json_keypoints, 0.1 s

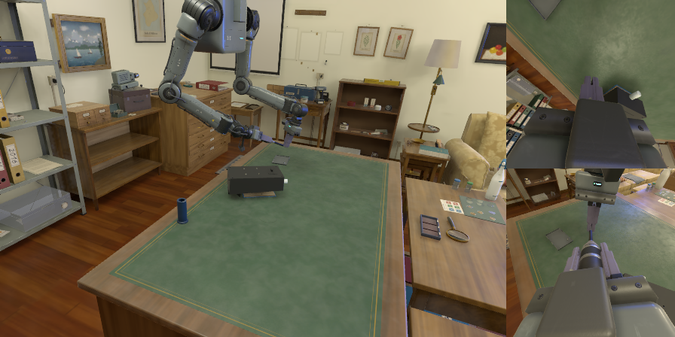R 251 75 239, 52 77 -38, 85 -50 16, 37. L 331 189 187, -24 -12 -96, 78 -61 -12, 2. Base. Camera 783 -1431 750, -34 85 -40, 92 39 5
{"right": {"points": [188.6, -17.4, 284.0, 226.5, 88.8, 234.1, 274.9, 60.7, 243.3]}, "left": {"points": [360.2, 203.6, 302.2, 339.9, 182.8, 185.3, 322.8, 196.1, 187.9]}, "base": [0.0, 0.0, 0.000]}

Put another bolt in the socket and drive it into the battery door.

{"right": {"points": [189.4, -16.1, 284.3, 231.7, 87.8, 235.5, 272.0, 64.3, 243.2]}, "left": {"points": [357.2, 198.7, 304.6, 338.7, 182.0, 186.8, 322.9, 194.1, 189.2]}}
